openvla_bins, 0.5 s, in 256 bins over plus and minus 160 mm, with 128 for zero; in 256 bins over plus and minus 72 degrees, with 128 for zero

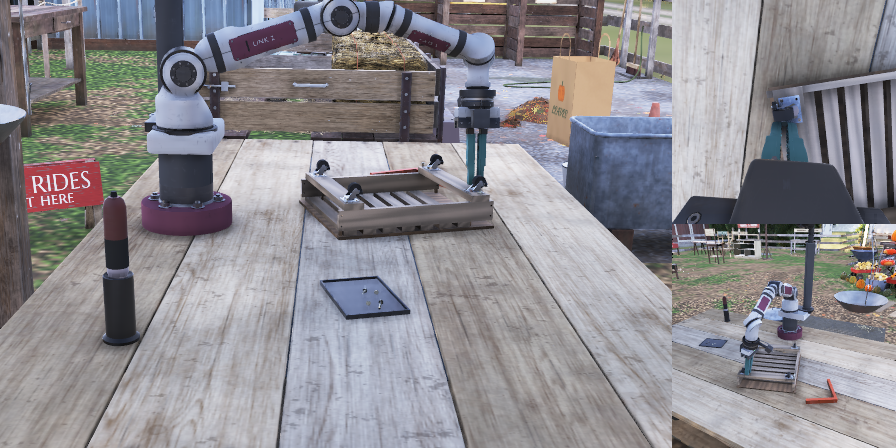R 271 -88 1702, -1 99 11, -100 0 -7, 6. Camera 475, 2 -96 -28

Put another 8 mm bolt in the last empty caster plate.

129 131 129 128 128 128 11
